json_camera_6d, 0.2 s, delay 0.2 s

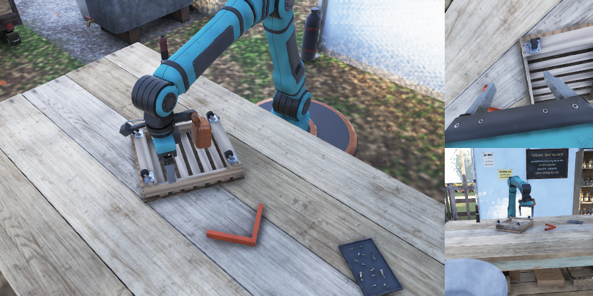R -150 45 1046, 3 73 68, -32 -64 70, 100. Base. Camera 889, -1 -73 -68
{"arm": {"position": [-0.150, 0.045, 1.046], "rotation": [-0.946, 0.237, -0.220, -0.322, -0.638, 0.699], "gripper": 0.100}, "base": [0.000, 0.000, 0.000]}

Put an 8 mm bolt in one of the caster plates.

{"arm": {"position": [-0.056, 0.072, 1.005], "rotation": [-0.932, 0.270, -0.242, -0.361, -0.628, 0.690], "gripper": 0.100}, "base": [0.000, 0.000, 0.000]}
